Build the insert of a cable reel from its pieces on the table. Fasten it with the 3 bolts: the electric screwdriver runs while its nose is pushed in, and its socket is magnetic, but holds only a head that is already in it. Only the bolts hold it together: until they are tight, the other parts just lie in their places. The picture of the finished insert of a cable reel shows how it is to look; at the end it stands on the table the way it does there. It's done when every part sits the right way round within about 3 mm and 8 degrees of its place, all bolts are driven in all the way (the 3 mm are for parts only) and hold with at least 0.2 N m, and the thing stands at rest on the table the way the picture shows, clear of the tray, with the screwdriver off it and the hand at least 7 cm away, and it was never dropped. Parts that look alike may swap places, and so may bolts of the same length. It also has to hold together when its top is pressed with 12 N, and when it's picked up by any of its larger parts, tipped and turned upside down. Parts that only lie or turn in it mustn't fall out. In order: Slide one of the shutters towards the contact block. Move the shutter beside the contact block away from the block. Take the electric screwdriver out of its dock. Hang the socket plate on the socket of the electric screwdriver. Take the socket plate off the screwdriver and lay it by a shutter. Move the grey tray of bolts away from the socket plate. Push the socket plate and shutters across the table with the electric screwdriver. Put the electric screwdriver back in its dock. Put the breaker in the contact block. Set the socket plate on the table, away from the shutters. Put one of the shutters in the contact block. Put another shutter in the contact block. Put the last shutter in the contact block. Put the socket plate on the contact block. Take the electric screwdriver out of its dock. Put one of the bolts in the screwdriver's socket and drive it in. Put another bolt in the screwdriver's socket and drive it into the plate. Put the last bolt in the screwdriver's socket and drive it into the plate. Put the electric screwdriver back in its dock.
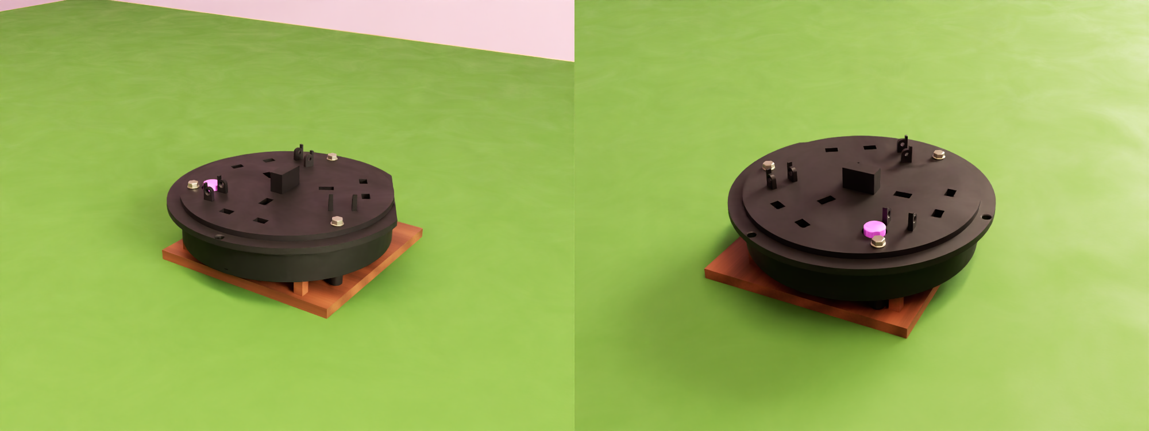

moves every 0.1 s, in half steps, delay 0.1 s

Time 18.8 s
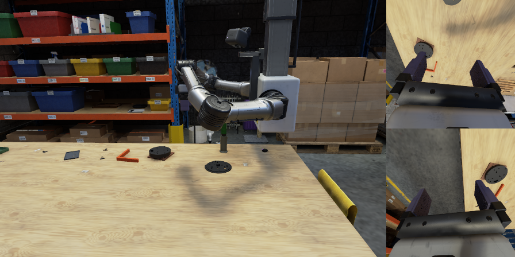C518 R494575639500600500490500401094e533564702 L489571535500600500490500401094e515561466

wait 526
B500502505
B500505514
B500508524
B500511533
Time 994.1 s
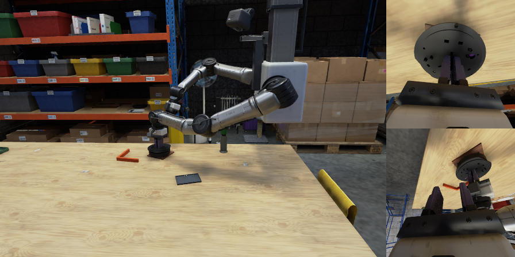C518 R458609615465591476556500417038e528534677 L447639583501600500414501551007e511593533

hold
hold
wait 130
L500498500
L498496499499498502500
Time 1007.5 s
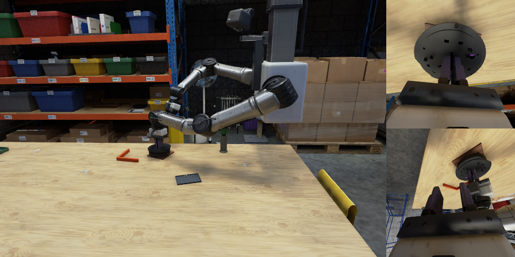C518 R458609615465591476556500417038e528534678 L447639583501600500414501551007e511593533

hold
L497498497
L497498497
L497498497
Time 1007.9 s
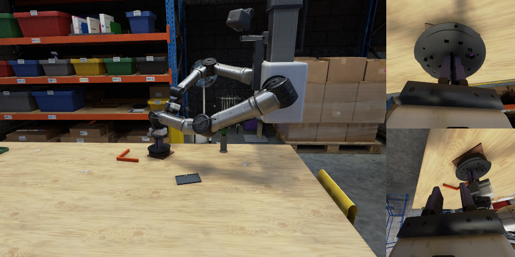C518 R458609615465591476556500417038e528534678 L447639583501600500413501550007e511593533

hold
hold
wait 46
L502500501
L502502501
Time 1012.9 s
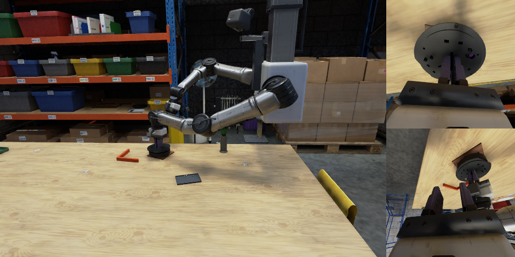C518 R458609615465591476556500417038e528534678 L446639583500600500413501550007e511593533

hold
L498502499
L498502499
L500502500
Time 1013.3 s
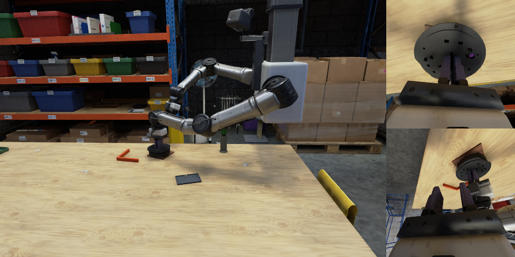C518 R458609615465591476556500417038e528534678 L446639582500600500413501550007e511593533

L500502500
hold
hold
hold
hold
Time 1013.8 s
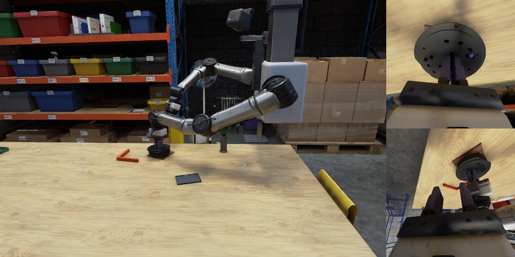C518 R458609615465591476556500417038e528534678 L446639582500600500413501550007e511593533

hold
hold
L500500500
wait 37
L500500500
L500502500
L500504500
L500504500
L500504500
L500504500
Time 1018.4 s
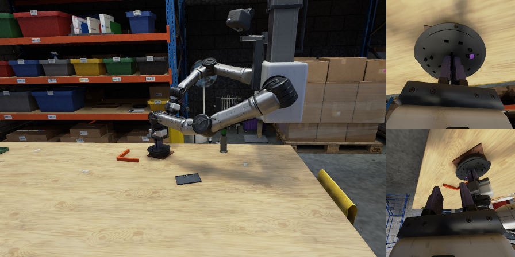C518 R458609615465591476556500417038e528534678 L446640582500600500413501550007e511593533

L500504500
hold
L500502500
hold
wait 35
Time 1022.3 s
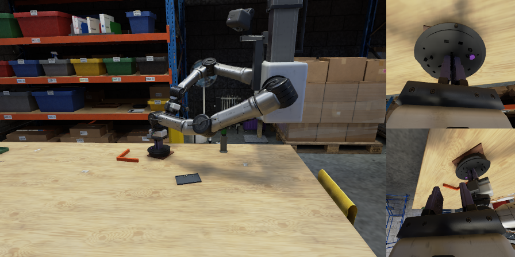C518 R458609615465591476556500417038e528534678 L446641582501600500413500550007e511593533

hold
hold
hold
hold
hold
hold
hold
L500502500500500500514
L500502500500500500513
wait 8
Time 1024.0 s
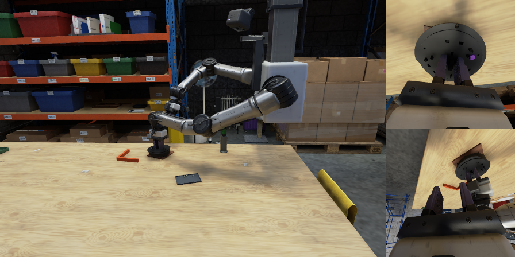C518 R458609615465591476556500417038e528534677 L446641582501600500413500550020e511593533

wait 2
L500498500
L500494500
L500486500
L500476500
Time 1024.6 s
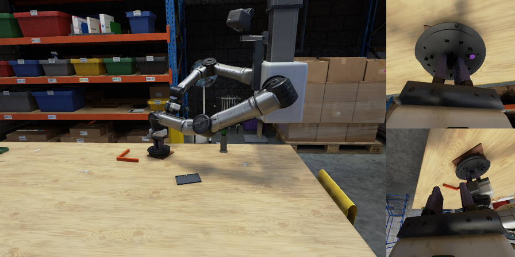C518 R458609615465591476556500417038e528534678 L446640582501600500413500550020e511593533

L498468501
L498466501
L500466500
L500474500
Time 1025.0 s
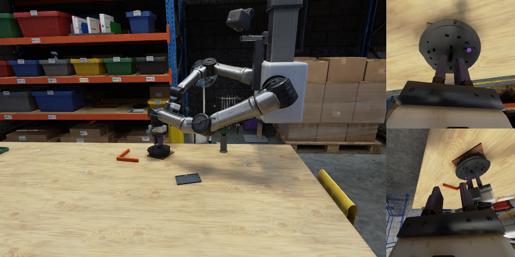C518 R458609615465591476556500417038e528534678 L446633582500600500413500550020e510592532

L500482500
L500490500
hold
hold
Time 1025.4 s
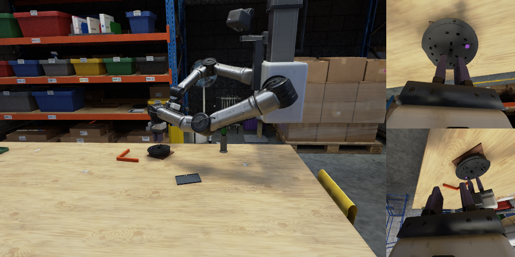C518 R458609615465591476556500417038e528534678 L446630582501600500413500550020e510591532

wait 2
B500499500
B500492502
B500480505
B499465509
B499453512
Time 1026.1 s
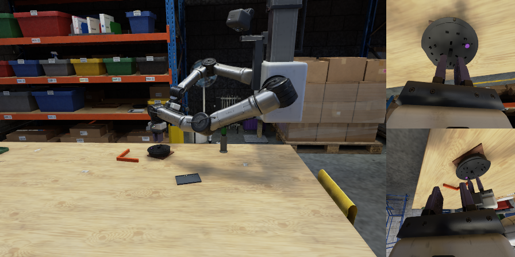C518 R458609618465591476557500418038e527534684 L446630585501600500413501549020e511591538

B499444514
B498439515
B497439516
B496443515
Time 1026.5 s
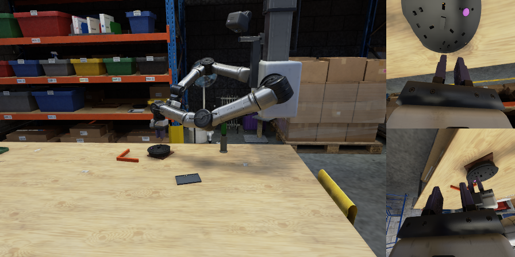C518 R458609637466591475561500420038e525534705 L448630603500600500411500546020e515591559

B496451513
B497461510
B498474507
B499489503
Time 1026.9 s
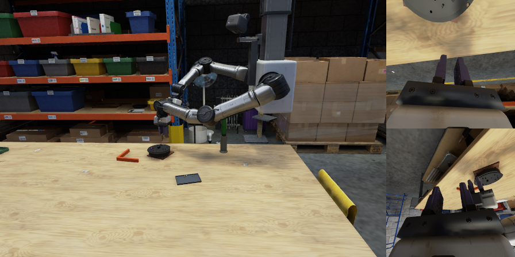C518 R459609652467591473563500423038e523534720 L450630618501600500409500542020e518591573

hold
L500500492
hold
hold
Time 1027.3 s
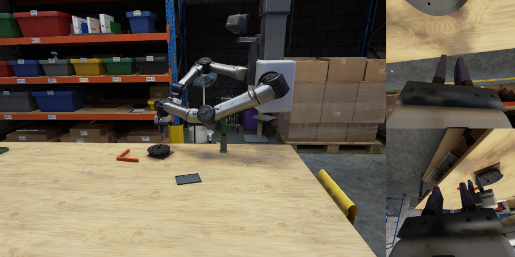C518 R459609651467591473564500423038e523534720 L450630617501600500409501542020e518591573

hold
hold
L501500498
hold
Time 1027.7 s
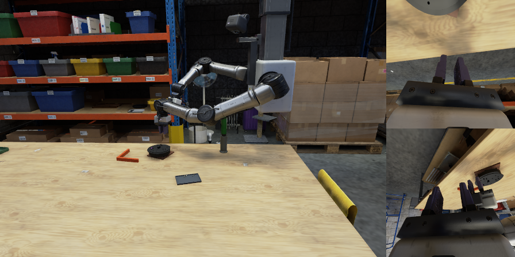C518 R459609652467591473564500423038e523534720 L450630618501600500409500542020e518591574

hold
hold
hold
hold
hold
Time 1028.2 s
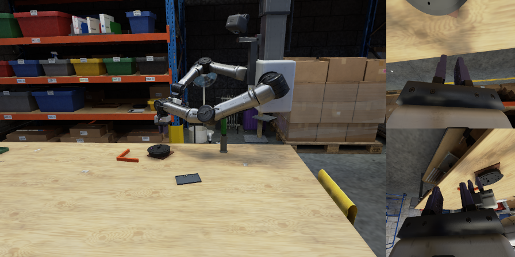C518 R459609652467591473564500423038e523534720 L450630618501600500409500542020e518591574

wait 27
R500500500500500500506
L503500490500504500500
L504498476500508500500
L508498455500516500500
L511498435500524500500
L516500417500530500500
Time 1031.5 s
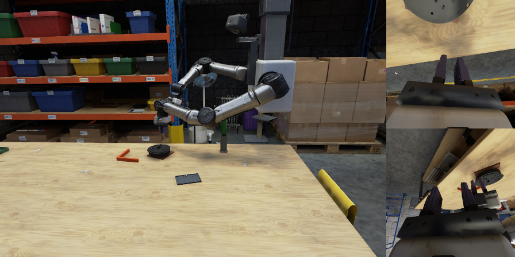C518 R459609652467591473564500423044e523534720 L451629612500600500413500550020e519596565

L520500404500536500500
L524500397500538500500
L526500397500540500500
L534502404501540498500e521514392
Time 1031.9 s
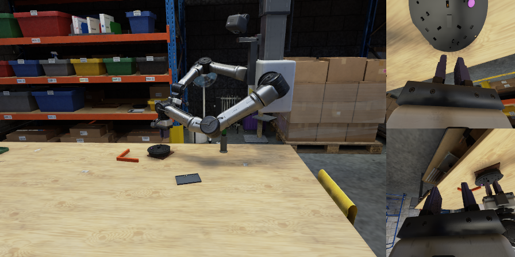C518 R459609652467591473564500423044e523534720 L456629591500600500429500571020e522604545

L544504412501538498500e522498380
L550502431498532499500e521488392
L547500455500524500500e518486418
L543500472501520498500e516486434
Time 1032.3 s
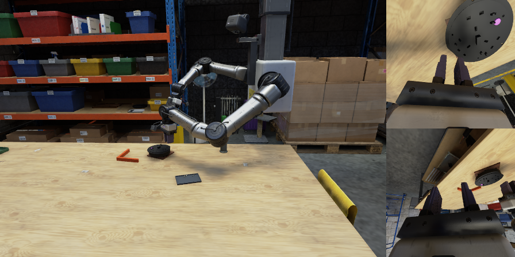C518 R459609652467591473564500423044e523534720 L465630574500600499450500587020e527602522

L544500475501520498500e517482438
L559498464500526500500e526472420
L581498451500532500500
L589500447501534498500
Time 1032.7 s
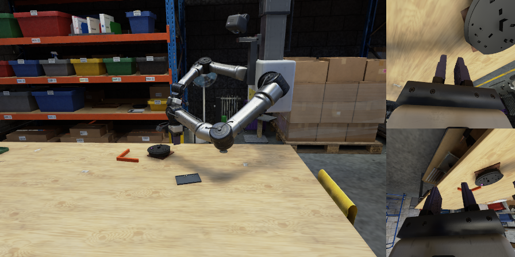C518 R459609652467591473564500423044e523533720 L476629568499600500467500594020e533598506

L582502456501532498500
L563500467501526498500
L544498475501520498500
L525498486
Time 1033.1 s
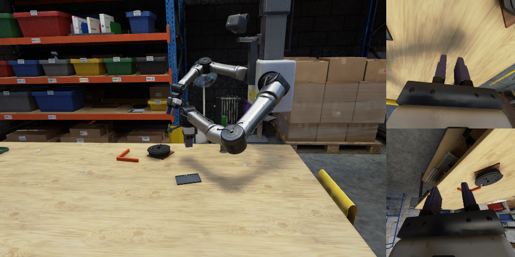C518 R459609652467591473564500423044e523534720 L492630558500600500488500599020e542597494

L510500494500504500500
hold
hold
hold
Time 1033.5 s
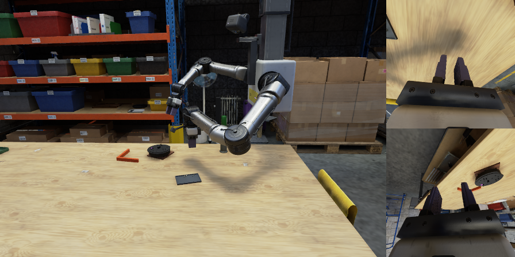C518 R459609652467591473564500423044e523534720 L495629557500600500491500600020e543597493

hold
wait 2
R505498489501500498500
R519496462500500494500
R539492425499500487500e480500468
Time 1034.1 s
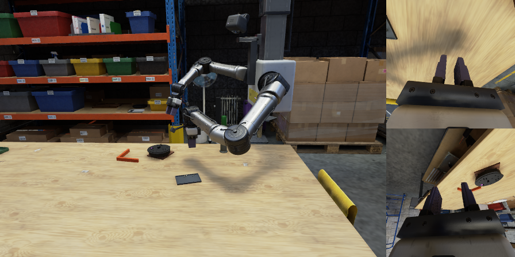C518 R460609650468591473564500423044e522533719 L495629557500600500491500600020e543597493

R564488393501500482500e470502449
R592486367504500476500e463502430 Le499494496
R616480353507500473500e459502414 L501500498
R639476353511498474500e460504402
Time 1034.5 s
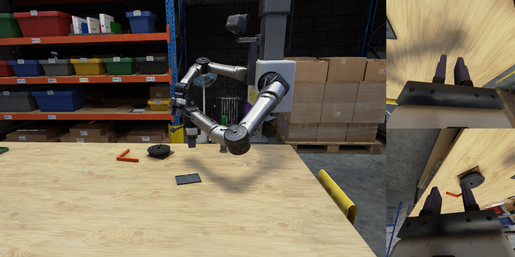C518 R475606626482595475563492423044e515533705 L495629557500600500491500600020e543596492

R657472362515498475500e464508393
R668468382518498478500e469510390
R667464404519498484500e476512390
R656462428519498491500e484512396
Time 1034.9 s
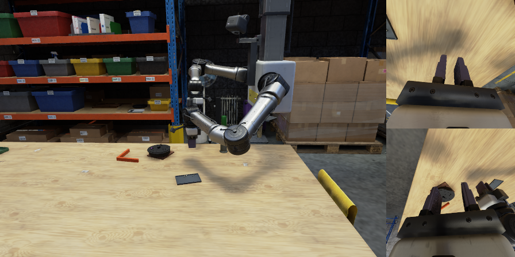C518 R509599599498599486562491422044e508535682 L495629557500600500491500600020e543596492

R638466450518496494500e490514406
R616468469513496497500e497512420
R588474480510498501500e500510438
R556484490
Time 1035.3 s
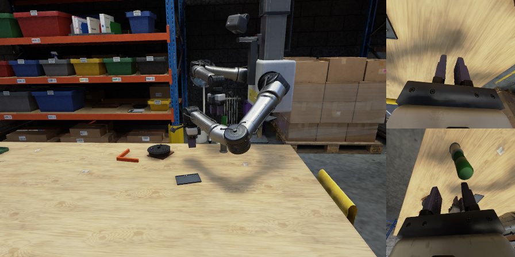C518 R536592588500600498563498423044e507537664 L495630557500600500491500600020e543597492

R528490495504500501500e499504479
hold
hold
hold
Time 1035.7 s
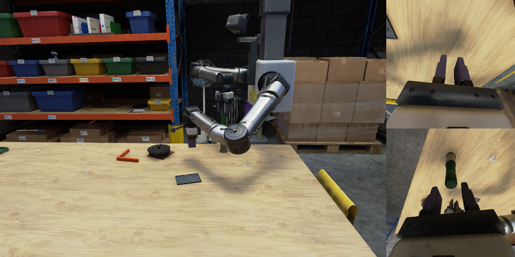C518 R541590588500600500563501423044e507537661 L495629557500600500491500600020e543596492

hold
hold
R500500500
R500502500
R502506501500498500500
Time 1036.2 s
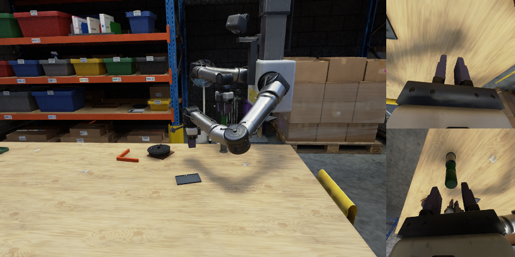C518 R541590588500600500563500423044e507537661 L495630557500600500491500600020e543596492

R502510501
R500512500
R498514499
R500512500498500499500
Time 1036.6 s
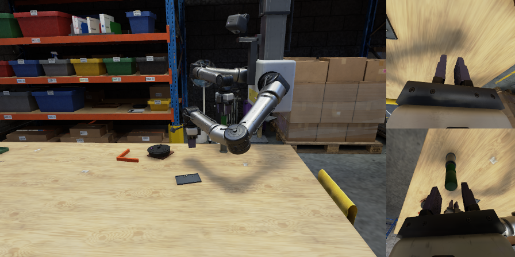C518 R541593588500600500564500423044e507539661 L495630557500600500491500600020e543596492

R500508500
R500502500500500500500
hold
hold
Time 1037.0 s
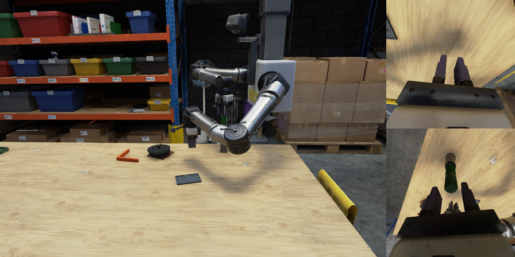C518 R542594587500600500564500423044e507540661 L495630557500600500491500600020e543596492

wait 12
R500506500
R500512500
R501520498
R501526498
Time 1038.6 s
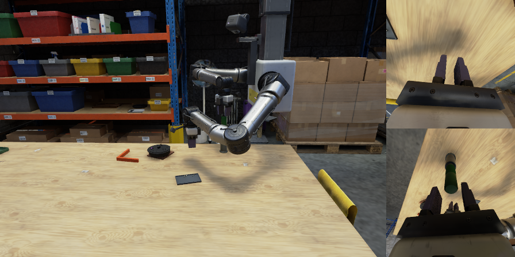C518 R541595587500600500564500423044e506541661 L495630557500600500491500600020e543596492

R501532498
R501536498
R500536500
R499536502
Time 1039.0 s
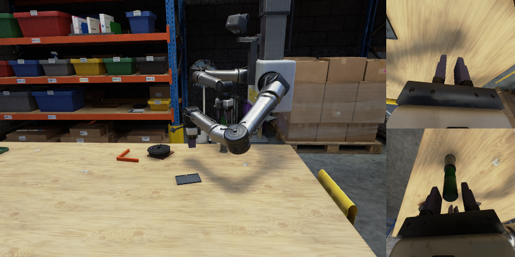C518 R541602587500600500564500423044e506546660 L495630557500600500491500600020e543596492

R499530502
R499524502
R500516500
R500510500
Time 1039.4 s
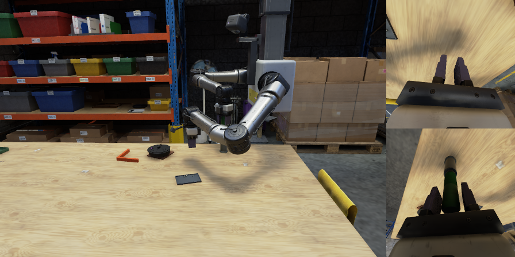C518 R541608587500600500564500423044e506549660 L495630557500600500491500600020e543596492

R500504500
hold
R500500500500500500460
R500500500500500500460
R500500500500500500460
hold
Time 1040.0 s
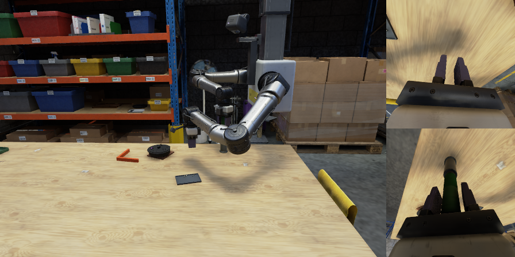C518 R541609587500600500564500423043e506550660 L495630557500600500491500600020e543596492

R500500500500500500461
hold
hold
hold
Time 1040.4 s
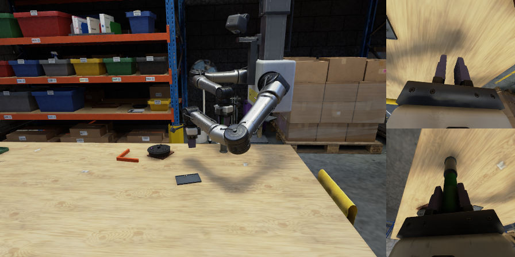C518 R541609587500600500564500423030e506550660 L495630557500600500491500600020e543596492

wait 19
R500496500
R500492500
R502484501
R502476501
R500464500
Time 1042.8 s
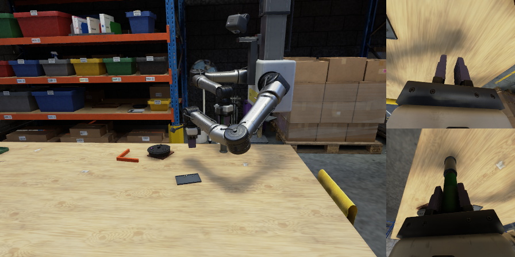C518 R542607587500600500564500423030e506548660 L495630557500600500491500600020e543596492

R498452499
R498442499
R499434502
R499430502
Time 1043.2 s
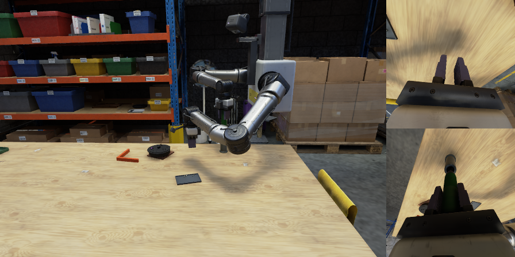C518 R541597588500600500564500423030e506541661 L495630557500600500491500600020e543596492

R500432500
R499438498
R499448496
R501464498
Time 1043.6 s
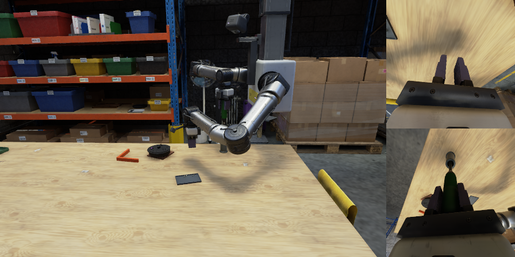C518 R541583587500600500564500423030e507533662 L495630557500600500491500600020e543596492

R501478498
R500490500
hold
R500498500
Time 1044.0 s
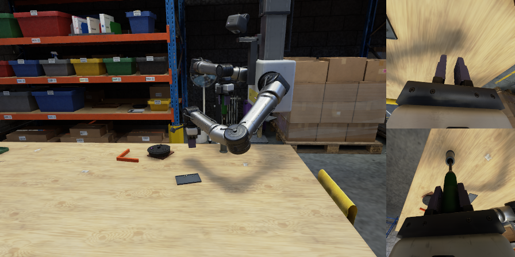C518 R542579587500600500564500423030e508532662 L495630557500600500491500600020e543596492

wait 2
B500503501
B501514503
B503530506
B505545510
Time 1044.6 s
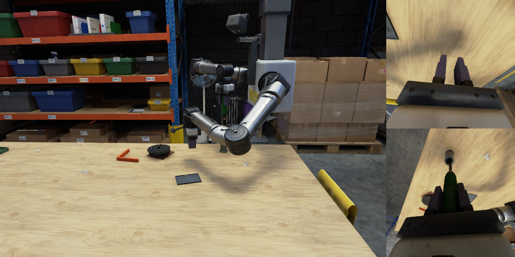C518 R542579582500600500565500424030e507532655 L495630552500600500490500600020e543596486

B506553512
B507555512
B507550511
B506540509
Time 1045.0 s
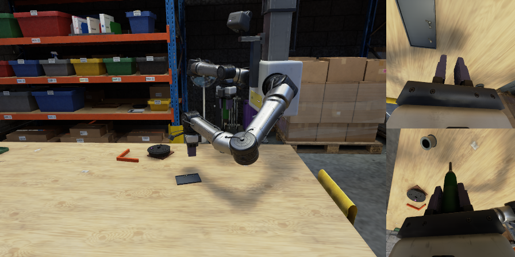C518 R540579555500600500567500426030e503532629 L494629523500600500487500599020e545596461

B504525506
hold
hold
hold
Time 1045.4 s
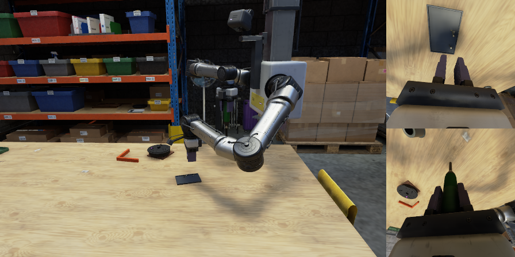C518 R539579549500600500568500427030e501532621 L494629516500600500486500599020e546596454

hold
hold
hold
hold
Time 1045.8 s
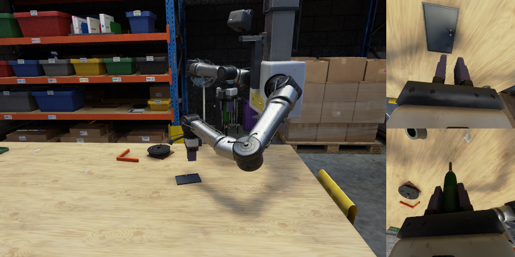C518 R539579549500600500568500427030e501532622 L494629516500600500486500599020e546596454

hold
hold
hold
hold
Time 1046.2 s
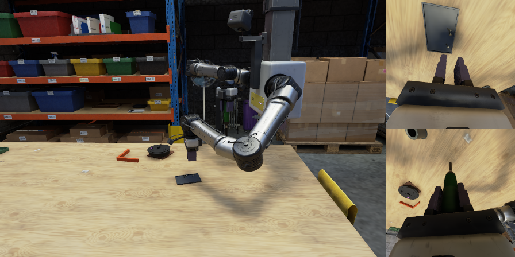C518 R539579549500600500568500427030e501532622 L494630516500600500486500599020e545596454

hold
hold
hold
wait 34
R502498499502502501500
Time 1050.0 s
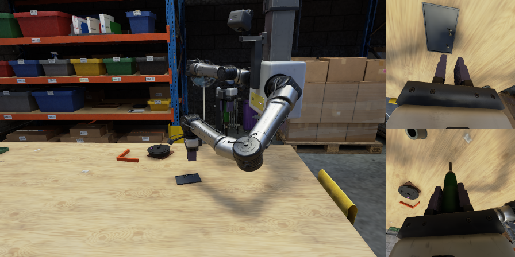C518 R539579549500600500568500427030e501532622 L494630516500600500486500599020e545596454

R505498497504506501500e505486491
R507498496506512502500e507474488
R510498494508518500500e511464482
R514496493510524501500e515456475
